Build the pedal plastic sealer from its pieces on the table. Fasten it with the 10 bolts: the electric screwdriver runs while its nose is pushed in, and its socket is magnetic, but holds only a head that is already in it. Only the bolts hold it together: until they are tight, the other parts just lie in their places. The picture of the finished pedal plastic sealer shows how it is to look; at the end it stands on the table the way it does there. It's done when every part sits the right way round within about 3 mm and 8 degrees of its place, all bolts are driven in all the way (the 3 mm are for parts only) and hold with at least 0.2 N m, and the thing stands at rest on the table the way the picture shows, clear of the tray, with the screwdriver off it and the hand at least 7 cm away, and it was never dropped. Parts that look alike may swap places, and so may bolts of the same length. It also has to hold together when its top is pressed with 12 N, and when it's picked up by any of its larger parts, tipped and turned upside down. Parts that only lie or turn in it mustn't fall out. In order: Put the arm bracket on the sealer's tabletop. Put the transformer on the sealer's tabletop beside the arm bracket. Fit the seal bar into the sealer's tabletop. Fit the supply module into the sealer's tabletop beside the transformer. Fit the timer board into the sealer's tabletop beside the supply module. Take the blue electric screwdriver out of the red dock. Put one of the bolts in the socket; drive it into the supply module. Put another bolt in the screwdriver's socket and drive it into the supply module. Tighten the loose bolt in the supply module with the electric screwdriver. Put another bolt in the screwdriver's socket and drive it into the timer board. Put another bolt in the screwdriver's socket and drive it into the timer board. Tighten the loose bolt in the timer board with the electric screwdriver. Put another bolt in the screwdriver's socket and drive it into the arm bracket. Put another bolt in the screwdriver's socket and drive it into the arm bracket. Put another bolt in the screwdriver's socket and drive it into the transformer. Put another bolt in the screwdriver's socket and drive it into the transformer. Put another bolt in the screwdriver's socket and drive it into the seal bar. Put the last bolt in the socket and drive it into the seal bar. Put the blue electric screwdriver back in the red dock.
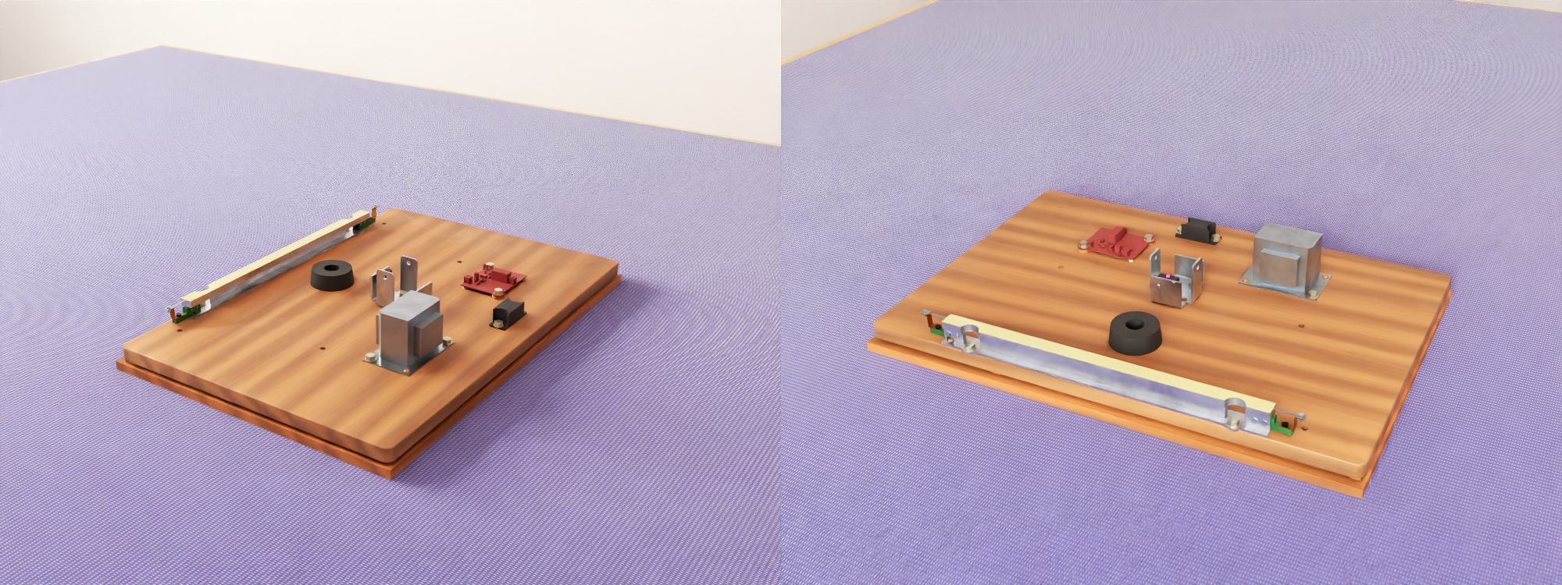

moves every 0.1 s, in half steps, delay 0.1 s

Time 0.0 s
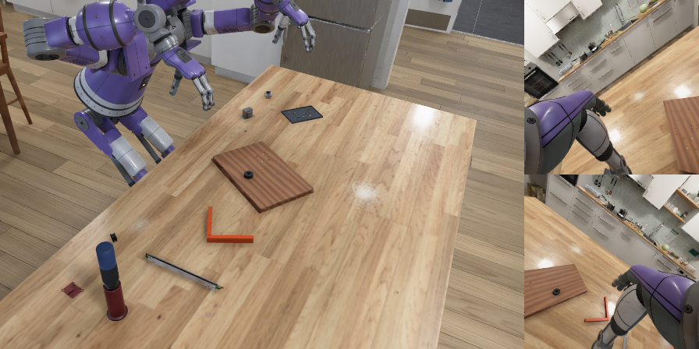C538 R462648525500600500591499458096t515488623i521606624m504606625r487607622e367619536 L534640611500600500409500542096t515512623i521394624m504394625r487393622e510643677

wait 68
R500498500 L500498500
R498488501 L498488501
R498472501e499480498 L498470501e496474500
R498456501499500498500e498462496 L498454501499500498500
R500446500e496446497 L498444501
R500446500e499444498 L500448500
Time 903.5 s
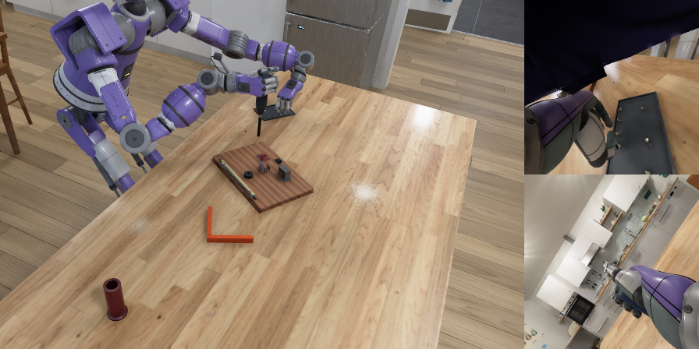C538 R523657588583492555555497416000t567595580i522542581m505540579r489537576e415700549 L537733658496600495550506586001t517465606i518441608m506457574r490460566e483679693

L498518501
L500510500
hold
hold
hold
hold
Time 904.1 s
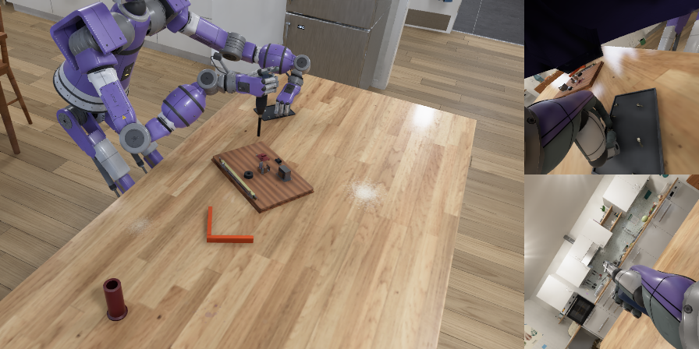C538 R523657588583492555555497416000t567595580i522542581m505540579r489537576e415700549 L536736658497600494547507588001t517465606i518441608m506457574r490460566e483680693

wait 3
Lt500497500i500502500
Lt500495500i500504500
L500504500i500504500
L500500500i500504500
Li500504500
L500508500t500498500i500504500
Lt500497500i500504500
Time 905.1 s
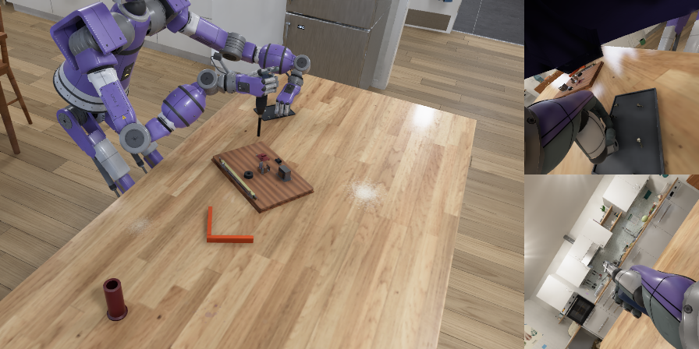C538 R523657587583492555555497416000t567595580i522542581m505540579r489537576e415700549 L536736658497600494547507588000t517460606i519446608m506457574r490460566e483680693

L499506503t500500499i500501499
L499506503t501498498i501503498m500500498r500500498
Lt501497497i501504497m500500497r500500497
Lt501497498m500500497
L499504503m500500497r500500497
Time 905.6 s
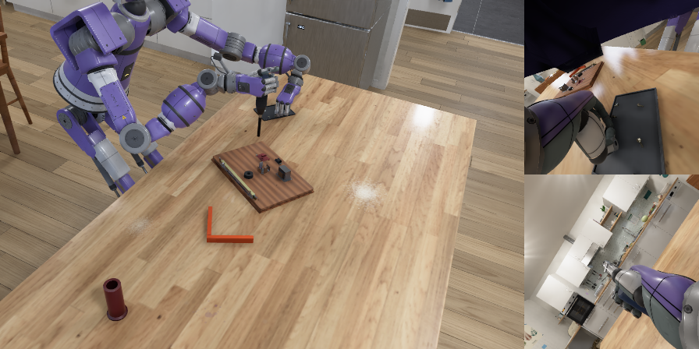C538 R523657587583492555555497416000t567595580i522542581m505540579r489537576e415700549 L536736658497600494547507588000t518460605i519446607m506457572r490460563e483680693

Lm500500497r500500497
Lm500500497
Lm500500497r500500497
Lm500500497
Lm500500497r500499497
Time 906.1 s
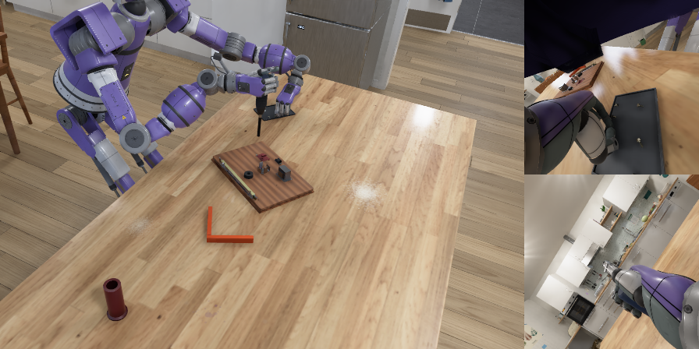C538 R523657587583492555555497416000t567595580i522542581m505540579r489537576e415700549 L536736658497600494547507588000t518460605i519446607m506457567r490460559e483680693

Lm500500497e497508490
Lm500499498
Lm500499498r500499499
hold
Lm500499499r500499499
Lr500499499
Lt500497499
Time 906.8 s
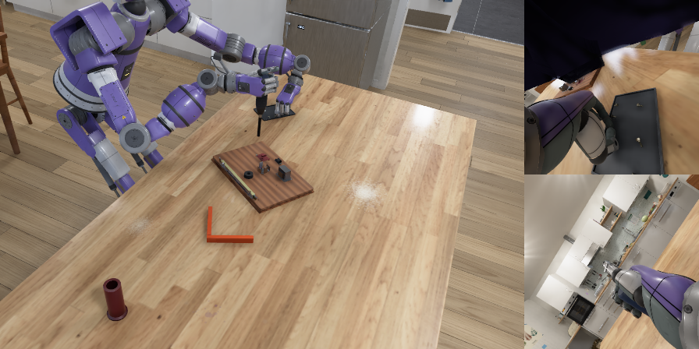C538 R523657587583492555555497416000t567595580i522542581m505540579r489537576e415700549 L536736658497600494547507588000t518460605i519447607m506455563r490458556e482681692

hold
hold
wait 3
R501498502
R503496510 L498500501
R508492520501498502500 L498494501
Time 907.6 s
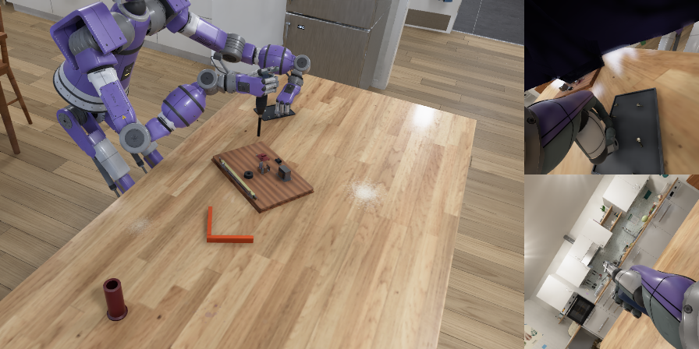C538 R524657588583492555555497416000t567595580i522542581m505540579r489537576e416700549 L536736658497600494547507588000t518460606i519447607m506455563r490457555e482681692

R514486536501494502500e524490512 L499484498498502496500
R520482548498494501500 L502472495497502495500
R525478561498492501500e543484527 L504462494494504492500
R527478567499492503500 L504460491493508490500
R528476573499490503500e547478534 L507456487490510485500
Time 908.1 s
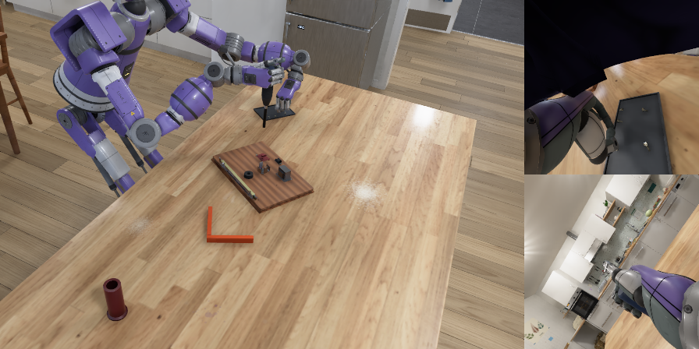C538 R529652601580492560560498420000t567595580i522542581m505540579r489537576e425697556 L537729657502600491550507586000t518460606i519447607m506455563r490457555e481681695

R528478576498490501500e544478538 L508454485489512483500
R525482575500490500500 L508454485486512482500
R526488577500490500500e535482543 L507454483486514482500
R528492578498490501500e539474536 L505452484487514480500
R529498575499490503500e540464522 L505452484487514480500
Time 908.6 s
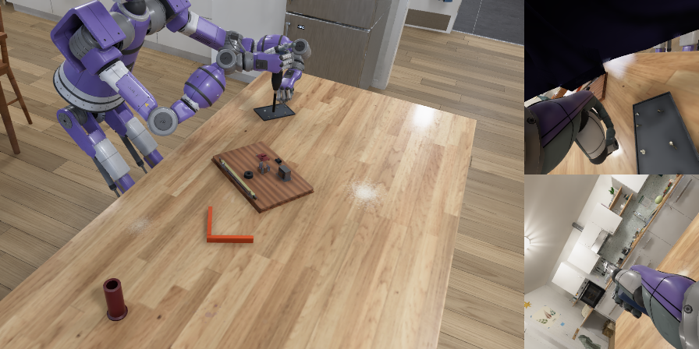C538 R536649621574492567567497426000t567595580i522542581m505540579r489537576e435692567 L539717652516596479561507579000t518460606i519447607m506455563r490457555e481680698

R526500568499492503500e539460514 L502452486487512480500
R522498556498494501500e532462510 L500452487487512480500
R514500540498496501500e523472506 L496454488488514481500
R508500525498496501500e516480501 L496454488490514480500
R503500510 L496454488490514480500
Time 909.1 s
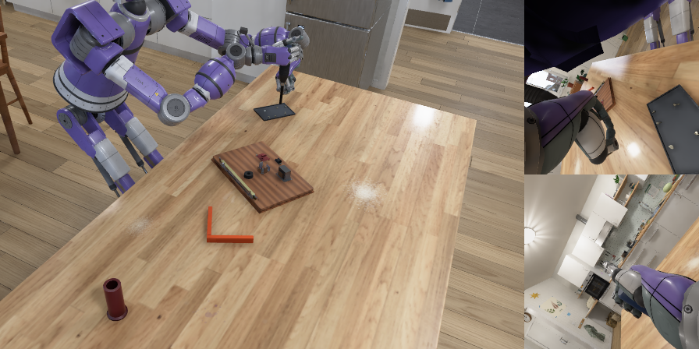C538 R541649634570492571571497429000t566595580i522542581m505540579r489537576e442685570 L540704648530589467571502571000t518460606i519447607m506455563r490457555e480680701

L494454488490514480500
L492454488490514480500
R500498500 L490454489490514480500
L488454490492514480500
L487456491492514480500
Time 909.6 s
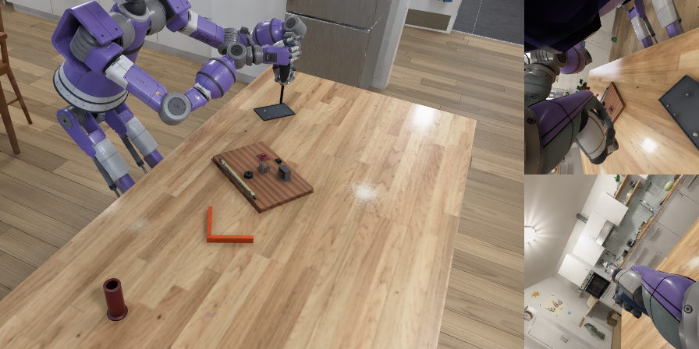C538 R541649635570492571571497430000t566595580i522542581m505540579r489537576e443684570 L538692645541580455579494561000t518460606i519447607m506455563r490457555e479679703

L483454493492514480500
L483454493492514480500
L481456494492514480500
L478456493492514480500
L477456494494514480500e494488519
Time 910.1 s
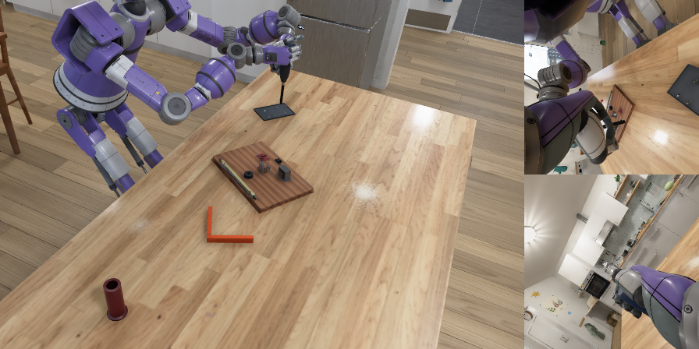C538 R541649635570492571571497430000t566595580i522542581m505540579r489537576e443684570 L534679642549567444584483552000t518460606i519447607m506455563r490457555e478679705

L476458492494516480500e496480527
L474460493494516480500
L471464492494516480500
L471462492494514479500
L469464491495514478500
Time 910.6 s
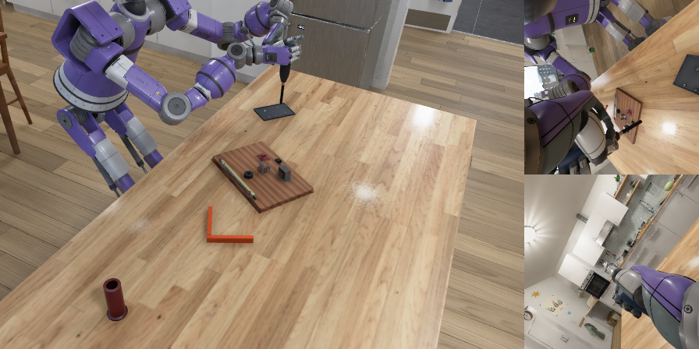C538 R541649635570492571571497430000t566595580i522542581m505540579r489537576e442684570 L527669640552555435585469542000t518460606i519447607m506455563r490457555e476676710

Re503492492 L467464492495516478500
Re505486488 L466462490496518479500
Re507484487 L466466490496516479500
R499500503e507488487 L467468492496514479500
L468472494497514481500
